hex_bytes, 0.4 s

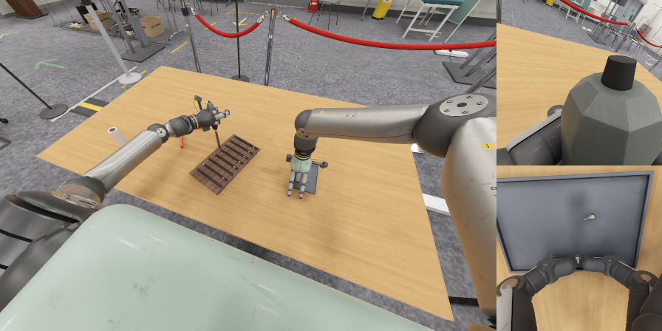R 221 636 385, 12 99 -3, -29 0 -96, 5, tips 0 -12 129, 23 102 129, 0 11 130, -23 102 129. L -104 494 649, 75 16 64, 66 -33 -68, 0, tips 0 4 140, 23 33 49, 0 18 74, -23 33 49. Base. Head 20 55. Camera 640, 0 82 57, 100 0 0

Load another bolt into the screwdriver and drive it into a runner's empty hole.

800800800800800800F4880080080080080080080080080080080080082894F7638148F3A0FFFF800800800800800800800800800800800800800800800800800
